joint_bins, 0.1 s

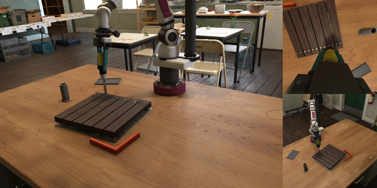R joints 30 8 121 -8 48 -36, 310 -163 192, 17 -4 -98, -17 -98 1, 33. Camera 1049 673 506, -71 -59 -38, -62 78 -7

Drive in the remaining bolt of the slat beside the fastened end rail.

128 128 128 128 128 128 0
